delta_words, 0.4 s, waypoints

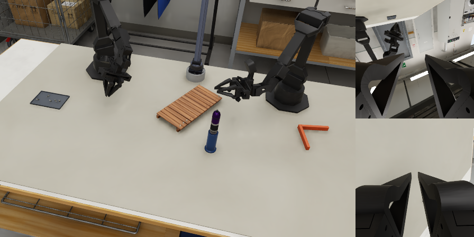R -268 784 970, -40 84 -36, -64 -54 -55, 11. L 191 691 908, -99 -1 -13, 13 -26 -96, 36. Camera 887, 3 69 73, 100 -4 0

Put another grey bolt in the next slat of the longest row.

R left 37 down 1 away 5 tipnear 4 cw 15 tipright 3 open 1 L right 0 tipaway 0
